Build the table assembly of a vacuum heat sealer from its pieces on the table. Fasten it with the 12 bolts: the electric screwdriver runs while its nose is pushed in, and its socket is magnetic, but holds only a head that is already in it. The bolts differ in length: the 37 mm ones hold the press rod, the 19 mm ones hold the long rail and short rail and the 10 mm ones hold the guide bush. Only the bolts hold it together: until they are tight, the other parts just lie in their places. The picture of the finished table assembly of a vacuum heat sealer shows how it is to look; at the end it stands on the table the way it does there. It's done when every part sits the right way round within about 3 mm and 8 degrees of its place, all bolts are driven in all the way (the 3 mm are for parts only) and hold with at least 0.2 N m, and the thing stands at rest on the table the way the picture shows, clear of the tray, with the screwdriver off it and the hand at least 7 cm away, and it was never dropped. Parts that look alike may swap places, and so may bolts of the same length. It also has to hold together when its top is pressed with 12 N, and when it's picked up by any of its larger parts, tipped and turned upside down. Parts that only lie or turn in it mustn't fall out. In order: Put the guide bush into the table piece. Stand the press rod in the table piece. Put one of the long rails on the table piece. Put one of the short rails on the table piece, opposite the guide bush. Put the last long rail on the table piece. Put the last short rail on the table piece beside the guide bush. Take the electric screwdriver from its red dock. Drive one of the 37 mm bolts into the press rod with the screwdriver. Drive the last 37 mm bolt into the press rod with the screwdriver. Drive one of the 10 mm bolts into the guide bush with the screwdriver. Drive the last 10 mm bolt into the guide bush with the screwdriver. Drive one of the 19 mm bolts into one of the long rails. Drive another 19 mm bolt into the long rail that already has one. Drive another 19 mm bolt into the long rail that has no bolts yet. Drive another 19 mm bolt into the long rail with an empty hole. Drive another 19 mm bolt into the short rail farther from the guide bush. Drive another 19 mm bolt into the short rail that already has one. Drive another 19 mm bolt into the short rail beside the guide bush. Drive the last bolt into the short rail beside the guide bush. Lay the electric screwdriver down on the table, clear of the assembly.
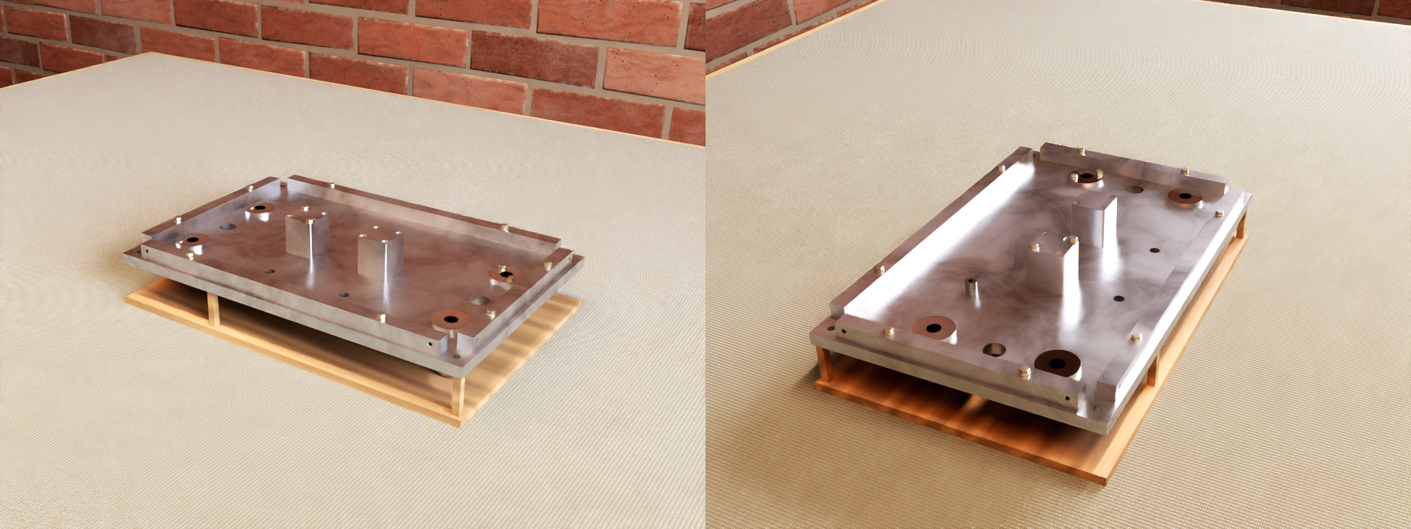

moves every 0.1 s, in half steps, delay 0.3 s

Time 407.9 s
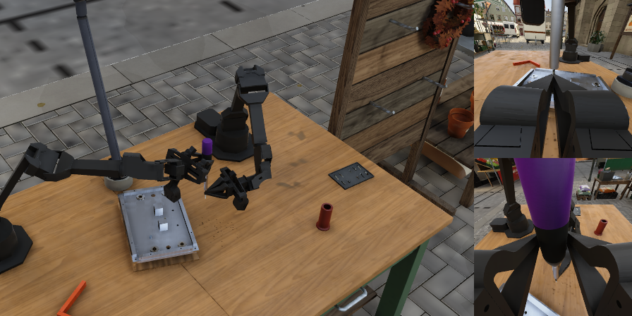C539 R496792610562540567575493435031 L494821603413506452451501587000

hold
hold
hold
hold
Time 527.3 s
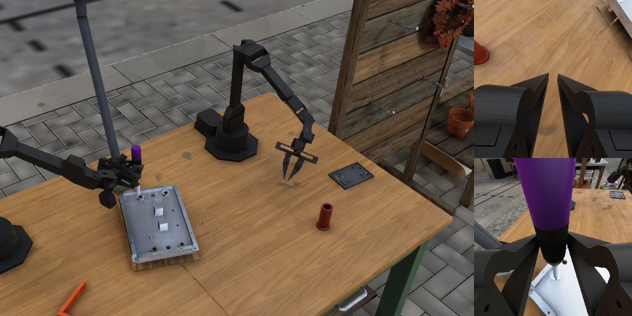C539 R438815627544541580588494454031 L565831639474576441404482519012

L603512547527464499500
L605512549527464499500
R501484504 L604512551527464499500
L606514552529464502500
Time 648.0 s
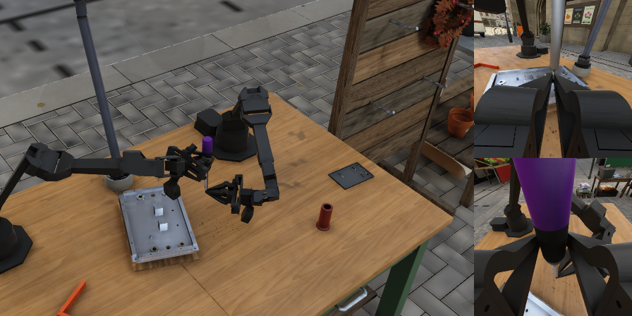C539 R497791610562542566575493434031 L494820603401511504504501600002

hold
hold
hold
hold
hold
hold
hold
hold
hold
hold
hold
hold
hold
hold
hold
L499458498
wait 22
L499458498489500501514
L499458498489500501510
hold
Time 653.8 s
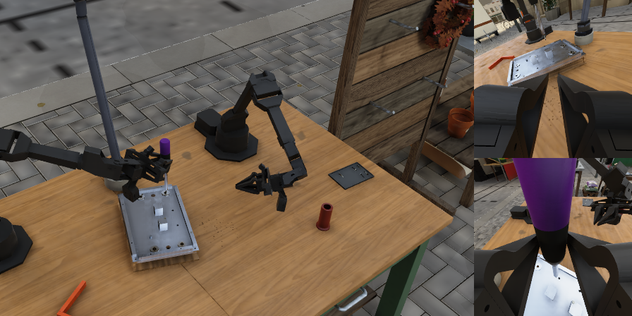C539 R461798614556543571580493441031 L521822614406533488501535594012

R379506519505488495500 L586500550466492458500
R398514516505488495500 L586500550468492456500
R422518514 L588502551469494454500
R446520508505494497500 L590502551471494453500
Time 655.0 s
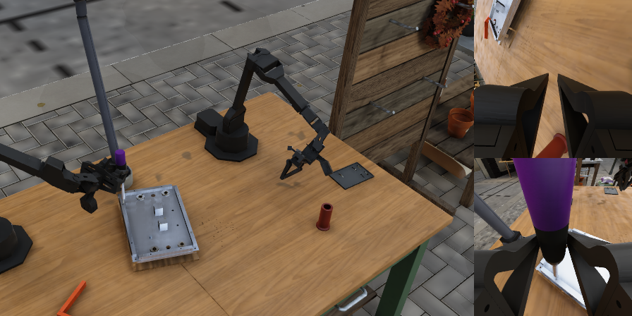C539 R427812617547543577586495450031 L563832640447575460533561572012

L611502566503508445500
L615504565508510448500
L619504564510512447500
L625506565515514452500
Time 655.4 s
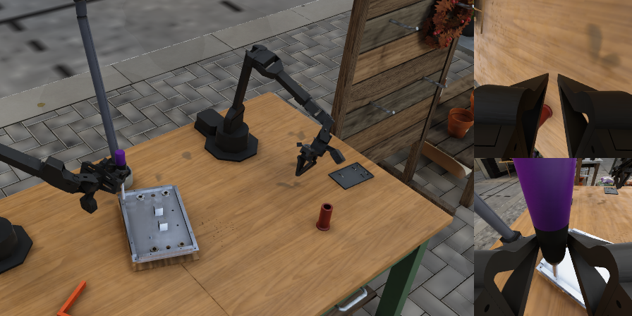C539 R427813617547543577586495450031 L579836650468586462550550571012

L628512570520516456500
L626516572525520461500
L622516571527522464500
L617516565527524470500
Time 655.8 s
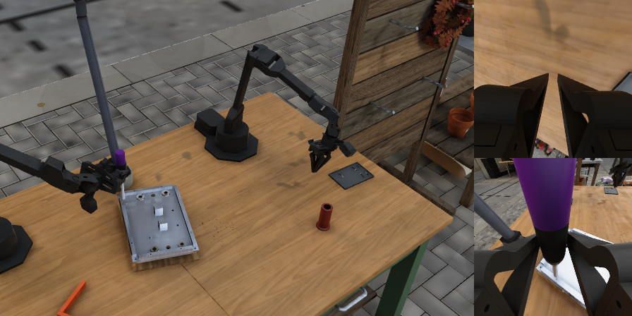C539 R427813617547543577586495450031 L593838659485594469563533570012

L608516561528522474500
L594520551524520480500
L576524541519516482500
L557526526514512487500
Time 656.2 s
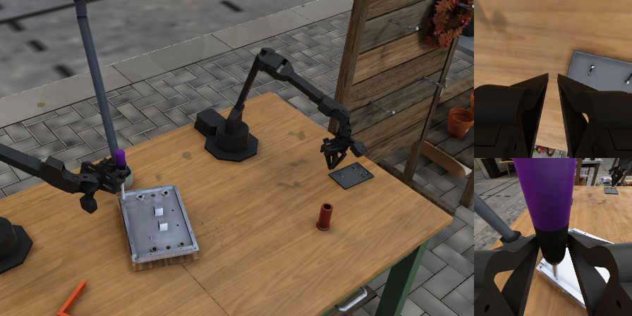C539 R427813617547543577586495450031 L610843670498599485575512565012

L541522515509508490500
L525516509
L514510504501504496500
L508502502
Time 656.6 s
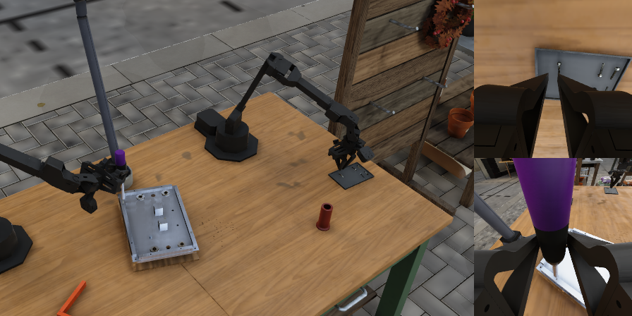C539 R427813617547543577586495450031 L620849677503600496581500559012

hold
L505494504501500498500
hold
hold
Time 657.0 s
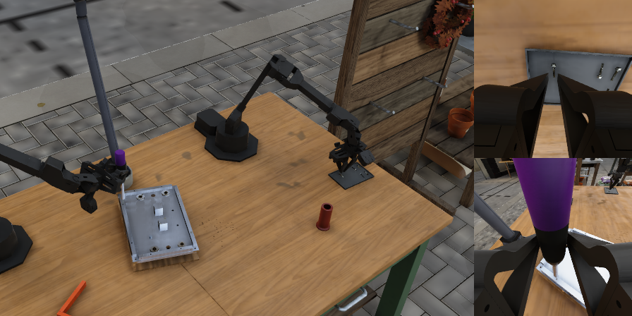C539 R427813617547543577586495450031 L621852677504600497582499557012

L506492502
hold
hold
hold
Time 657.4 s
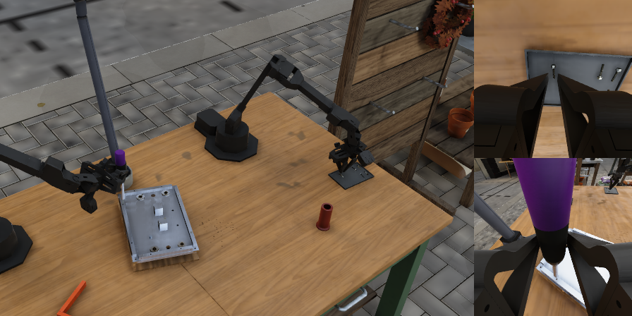C539 R427813617547543577586495450031 L621853677503600498582499557012

hold
hold
hold
hold
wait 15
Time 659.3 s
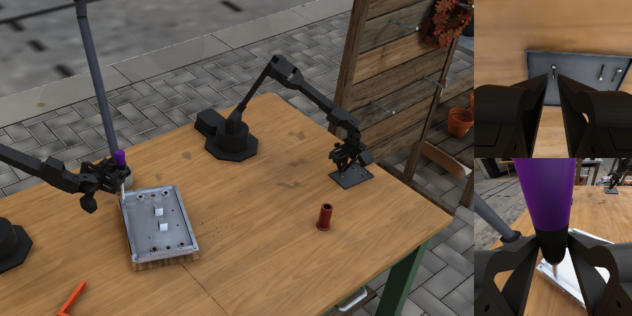C539 R427813617547543577586495450031 L621853677503600498582499557012

hold
hold
hold
hold
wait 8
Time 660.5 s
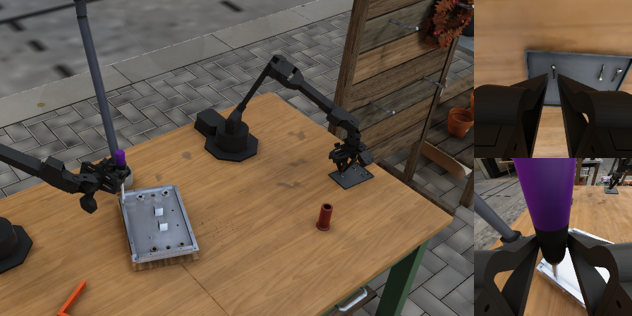C539 R427813617547543577586496450031 L621853677503600498582499557012

hold
hold
hold
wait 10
R503482503 L506490500499498498500
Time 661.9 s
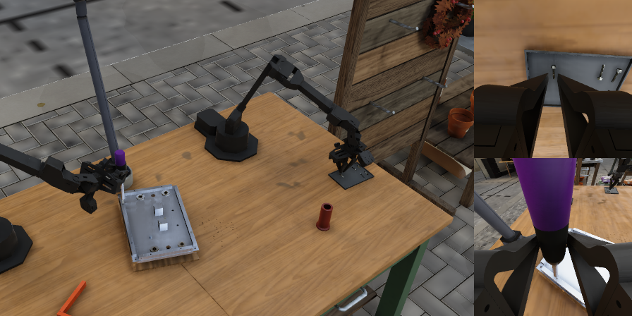C539 R427813617547543577586496450031 L621853677503600498582499557012

R502486501 L508498500499488498500
R503490497 L510506501497478497500
R503494497 L510510501497478497500
R505496495 L508510502
R504496495 L505508504
R502494499 L506506502
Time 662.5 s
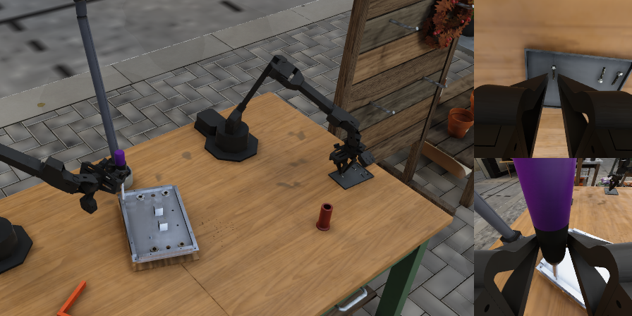C539 R427813617547543577587495450031 L621854677503600498578499562012

R500494500502500499500 L506504502
hold
L503500503
L501500502500496500500
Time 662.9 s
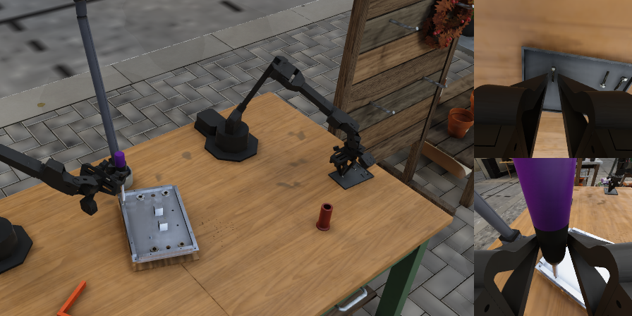C539 R427814616547542577586495450031 L622856677504600497576499565012

hold
L501498502500496500488
R500494500
hold
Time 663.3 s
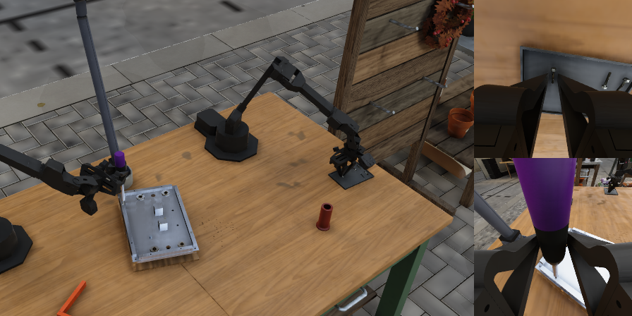C539 R427814616547542578587495450031 L622857677504600497576499565012

hold
hold
hold
hold
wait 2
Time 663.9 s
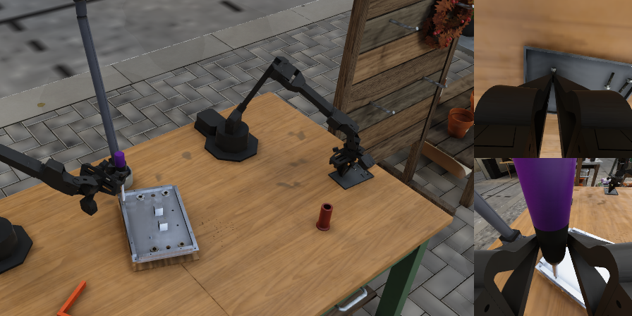C539 R427814616547542578587495450031 L621857677503600497576500565002

hold
hold
hold
hold
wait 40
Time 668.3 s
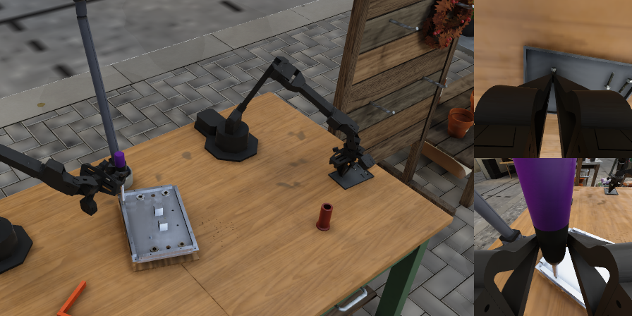C539 R427814616547542578587495450031 L621857677503600497576500565002

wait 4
R499492498501500496500
R497488497
R493486496502500494500
R493484494
R495486495501500496500
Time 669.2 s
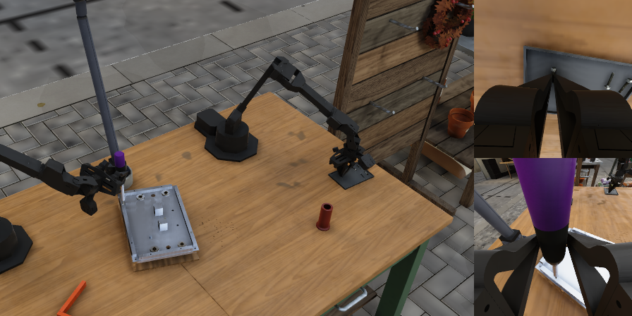C539 R427814616547542578587495450031 L621857677503600497576500565002

R497490497
R498492499501500498500
R500490500
hold
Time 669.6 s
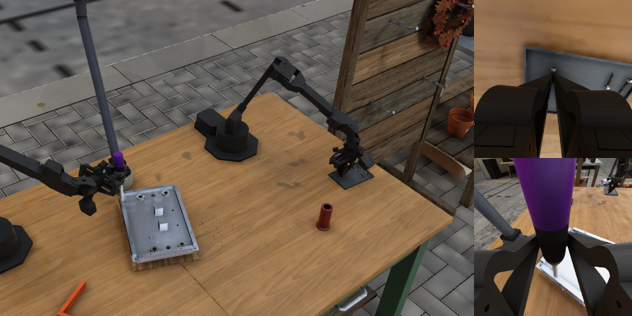C539 R426814616547542578587494451031 L621857677503600497576500565002

hold
hold
hold
hold
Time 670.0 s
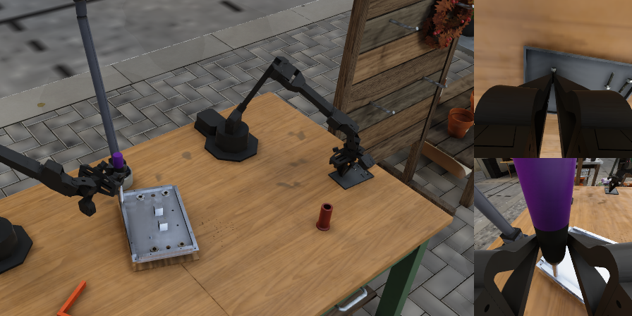C539 R426814616547542578587495451031 L621857677503600497576500565002

hold
hold
hold
hold
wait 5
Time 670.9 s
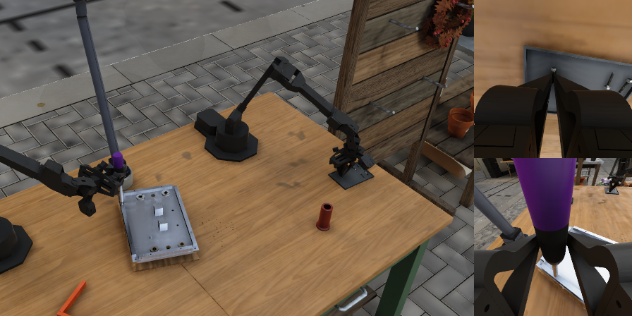C539 R425815616547542578587495451031 L621857677503600497576500565002

hold
hold
hold
hold
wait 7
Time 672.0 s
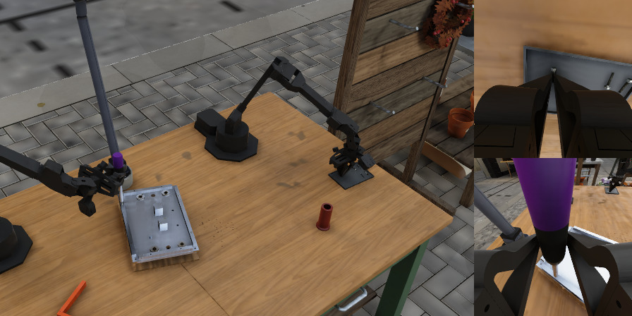C539 R425815616547542578587495451031 L621857677503600497576500565002

hold
hold
hold
hold
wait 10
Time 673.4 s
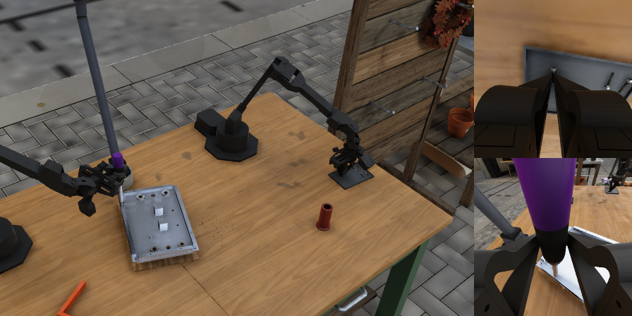C539 R425815616547542578587495451031 L621857677503600497576500565002

hold
hold
hold
hold
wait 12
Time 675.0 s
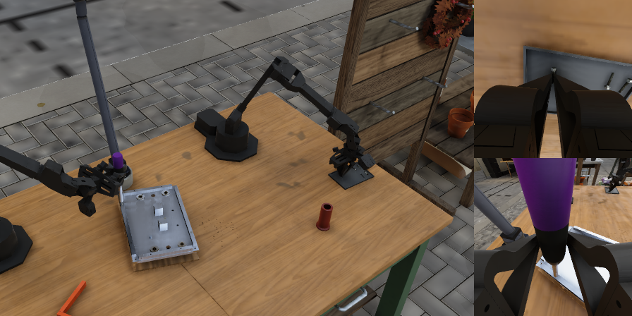C539 R425815616547542578587495451031 L621857677503600497576500565002

hold
hold
hold
hold
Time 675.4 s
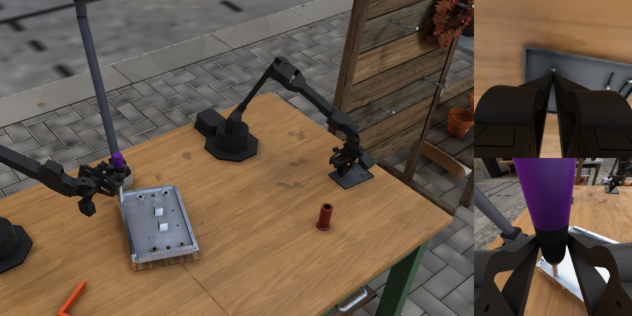C539 R425815616547543578587495451031 L621857677503600497576500565002

R504484501
R507478504504500495500
R509474505502500492500
R511472507
R512472508
R514472508
R512474508504500495500
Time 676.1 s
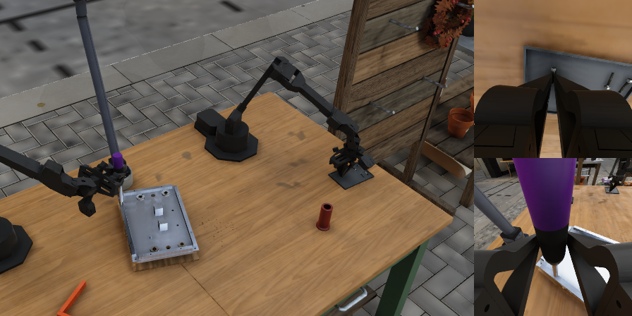C539 R425815616547543578587495451031 L621857677503600497576500565002

R509484505503500497500
R503490503
R503490503
R501488502503500497500
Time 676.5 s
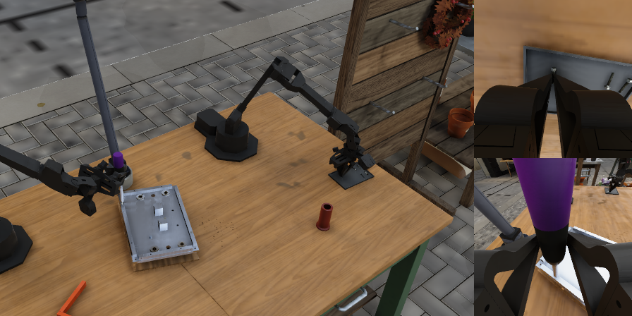C539 R426814616547543577587494451031 L621857677503600497576500565002

hold
R501488502
hold
hold
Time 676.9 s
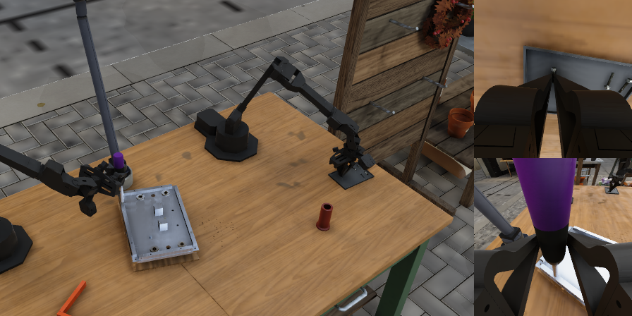C539 R426815616547543577587494451031 L621857677503600497576500565002

hold
hold
hold
hold
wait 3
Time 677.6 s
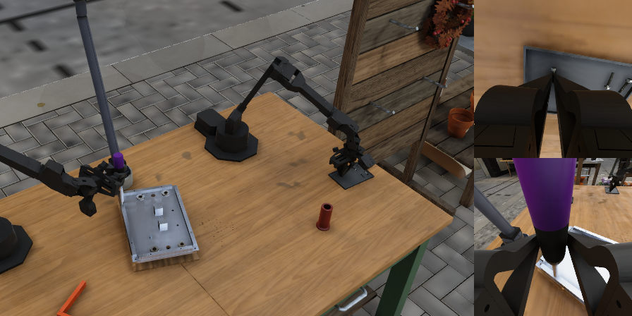C539 R426815616547543577587494451031 L621857677503600497576500565002

hold
hold
hold
hold
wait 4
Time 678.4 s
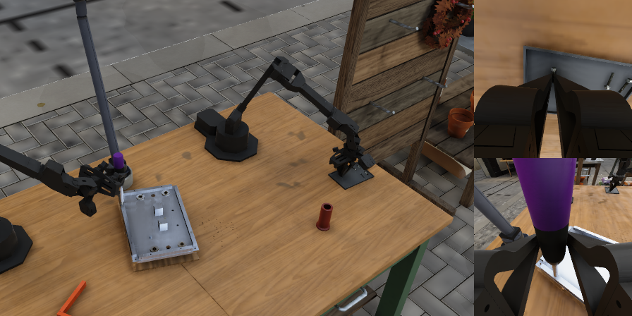C539 R426815616547543577587494451031 L621857677503600497576500565002

hold
hold
hold
hold
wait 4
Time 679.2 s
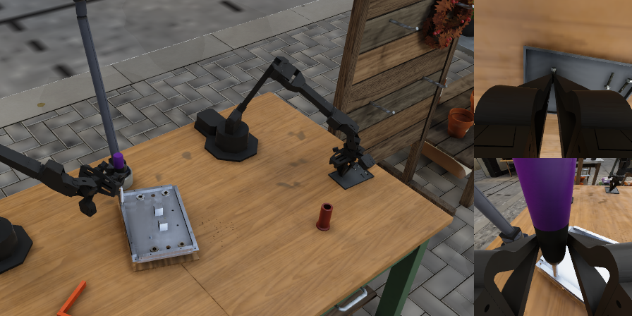C539 R426815616547543577587494451031 L621857677503600497576500565002

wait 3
L505494505499498498500
R505488504 L498470499497496497500
R508490502 L488442491493494496500
R508494502 L469418477485488494500
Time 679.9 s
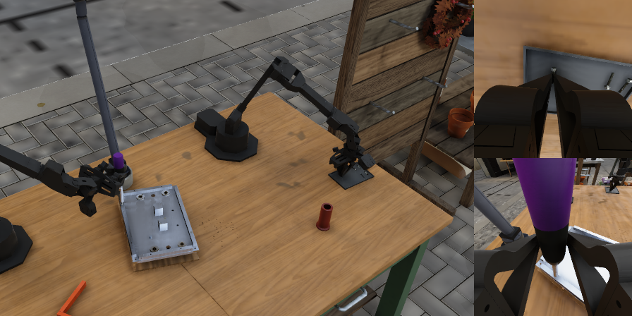C539 R426815616547543577587494451031 L621857677503600497576500565002

R506494502 L457402461477484492500
R504496501502500499500 L437408450473478493500
R501500502 L419426440468476497500
R498504499500498500500 L407444437464474503500
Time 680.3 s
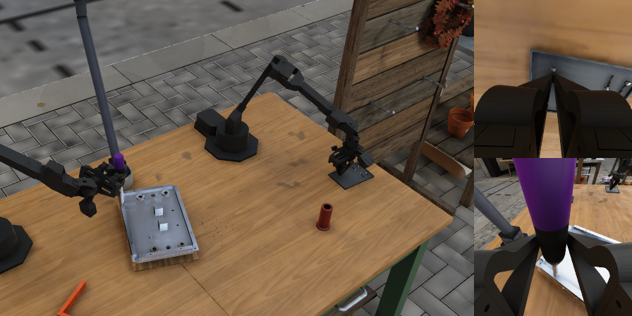C539 R426816616546543578587495451031 L618852676503600494573502568002

R496510499499498502500 L400456433462472508500
R494514498 L398462433463472515500
R495518496497500503500 L395464430464474519500
R495518496 L394464432465478523500
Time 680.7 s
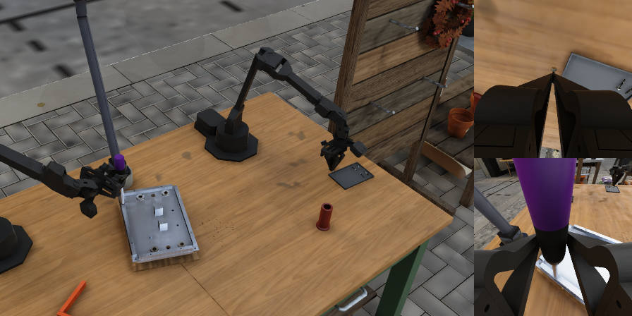C539 R426817616546543578587495451031 L607845669503598481565512575002

R494518498 L394464434465480528500
L392464433468482533500
L392462433472484536500
L392464431475488539500
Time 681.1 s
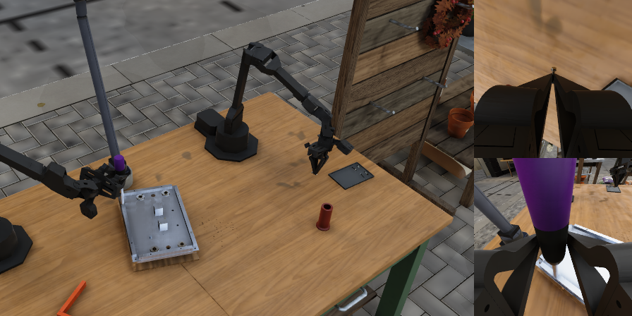C539 R426817616546543578587495451031 L591842659496593464551533579002

L394468432478490542500
R494518498 L398472435484492543500
L399472437487494546500
L401474438491496547500
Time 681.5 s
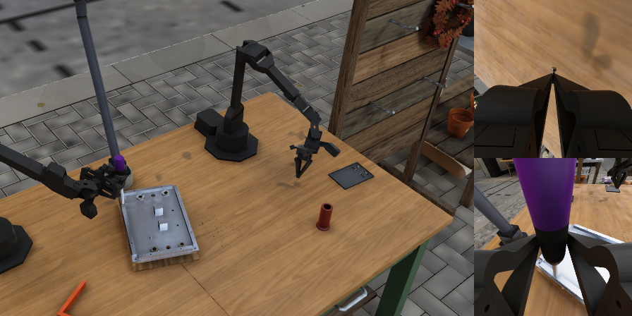C539 R426817616546543578587495451031 L574839650482585450535552577002

L403478438495498550500
R494518498 L407480437499498549500
L412478436501500550500
L416474437502500546500
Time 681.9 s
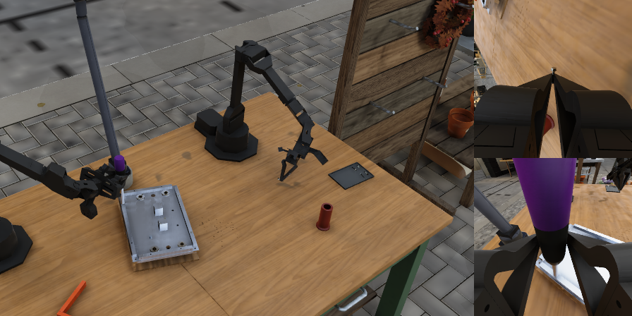C539 R426818616546543578587495451031 L559836640465575444518564575002

L418470436502502546500
L417468438506502545500
R494518498497498503500 L417470440508504546500
L416470442511504544500
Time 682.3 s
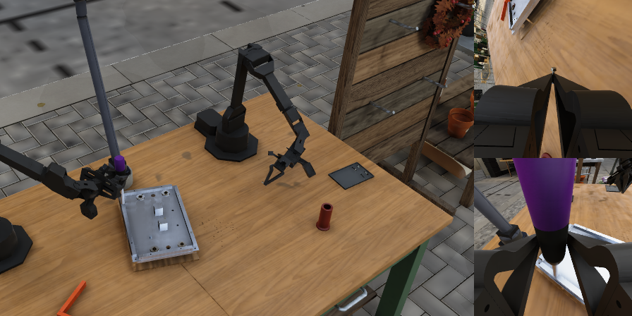C539 R426818616546543578587495451031 L544834632446563445499565576002

R492516498 L416470444513504543500
R492516498 L418470444515504544500
L419470447517506542500
L421470447519506543500
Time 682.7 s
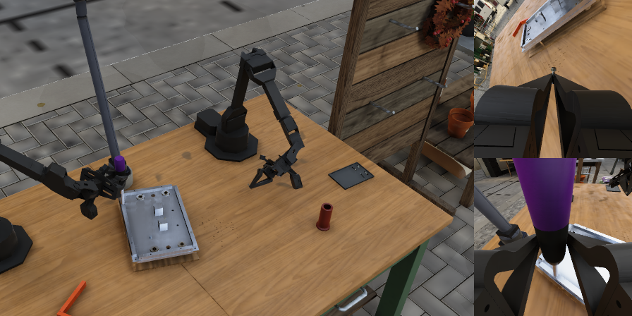C539 R426818616546543578587495451031 L531832623431551449484558580002

L424472446520506541500
R494516498 L421474447522508541500
L421476449522508539500
L421474449523508537500
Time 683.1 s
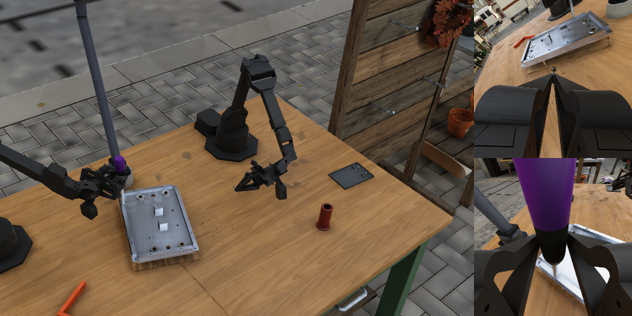C539 R426818616546543578587495451031 L518829616419539456474543586002

L424472450522508535500
L434470455520508532500
L442472461517508529500
R494516498 L453474466514506525500
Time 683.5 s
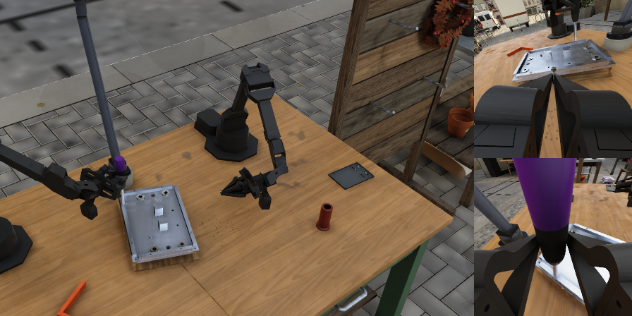C539 R426818616546543578587495451031 L506828609411526464469524592002

L464476472509504519500
L475476479507502512500
R494516498 L484478483502502509500
hold
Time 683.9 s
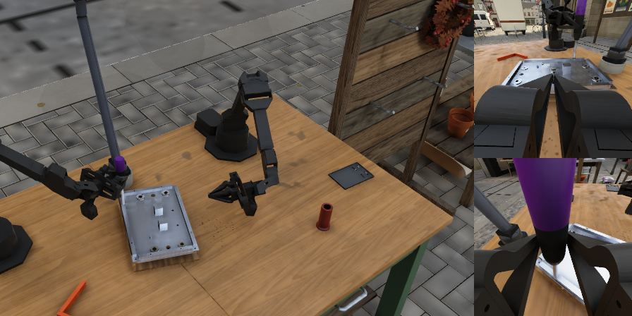C539 R426818616546543578587495451031 L497826604406516470470507595002

R492516498
L496484493
R492516498
hold
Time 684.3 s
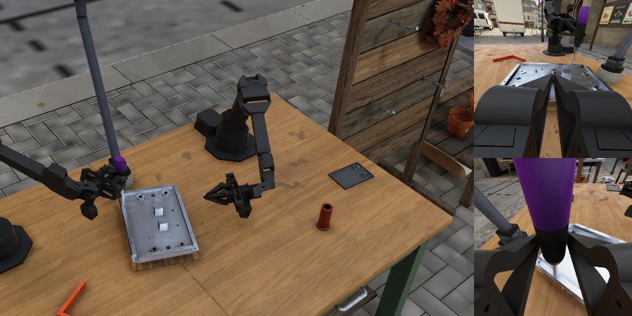C539 R426819616546543578587495451031 L494825601405512471471501596002

R492518498
hold
hold
hold
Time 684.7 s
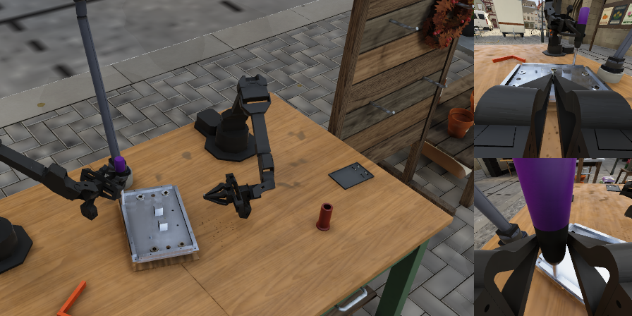C539 R426819616546543578587495451031 L494825601405512471471501596002

hold
hold
hold
hold
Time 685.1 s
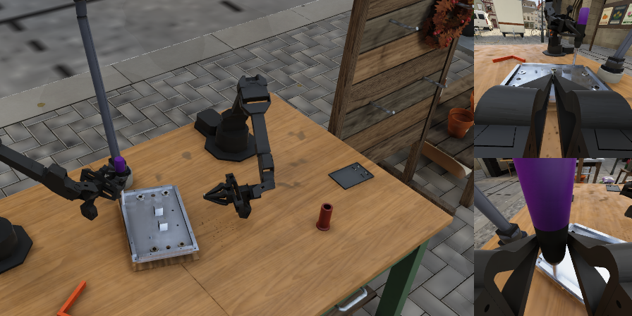C539 R426819616546542578587495451031 L494825601405512471471501596002

hold
hold
hold
hold
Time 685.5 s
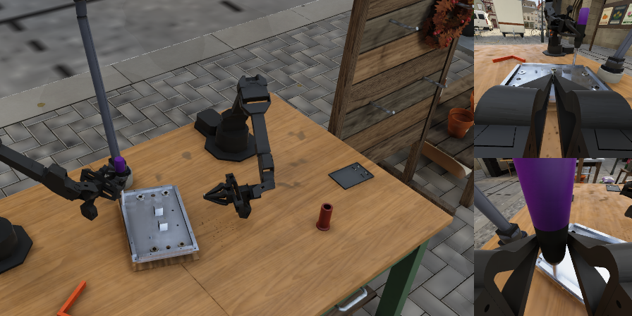C539 R426819616546542578587495451031 L494825601405512471471501596002

hold
hold
hold
hold
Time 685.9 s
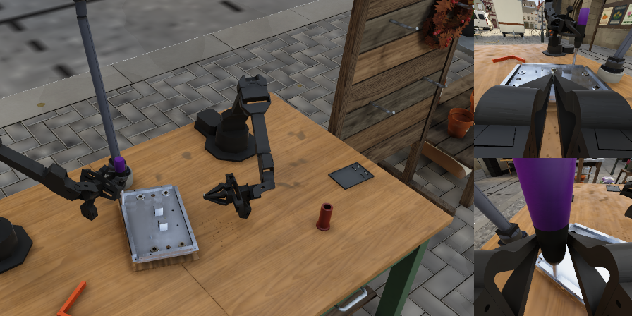C539 R426819616546542578587495452031 L494825601405512471471501596002

hold
hold
hold
hold
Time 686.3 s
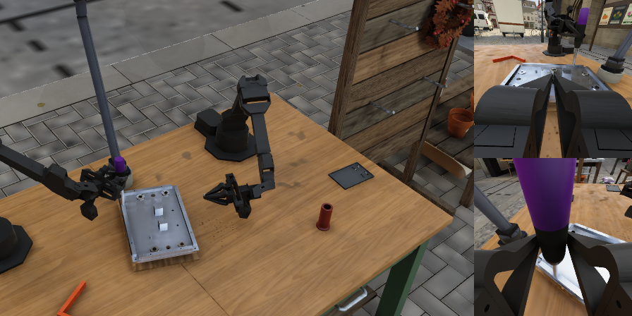C539 R426819616546542578587495452031 L494825601405512471471501596002

hold
hold
R494512498
R496500499500500500500
